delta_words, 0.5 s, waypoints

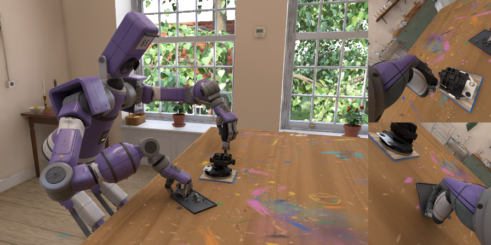R -18 498 955, 1 100 0, 100 -1 -5, 0, tips 18 39 105, 19 54 107, 7 45 63, -10 43 56. L 174 343 1194, 5 100 4, -64 0 77, 22, tips 15 -29 124, 25 -68 125, 5 -64 124, -10 -43 56. Base. Camera 1256, 0 22 97, 100 1 0

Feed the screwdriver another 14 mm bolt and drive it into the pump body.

R right 7 up 20 away 8 tipaway 3 cw 1 tipright 2t501504498i501494496m500500500r500499501 L up 35 tipnear 1 ccw 1 tipleft 1 close 15t502472490i497519494m500511496r500500500 B500500500
